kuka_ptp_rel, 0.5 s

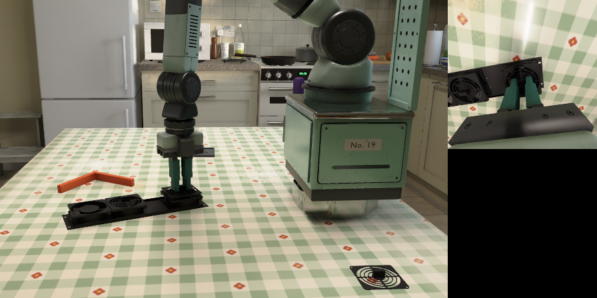R joints 4 49 7 127 -48 7 -62, 359 -16 48, -1 0 -100, -93 -36 1, 17. Camera 362 1009 400, -10 -96 -25, -100 10 1

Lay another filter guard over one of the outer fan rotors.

PTP_REL {A1 -0.92, A2 0.55, A3 -0.74, A4 -0.11, A5 -0.01, A6 -0.71, A7 0.44}
GRIP(13.2)
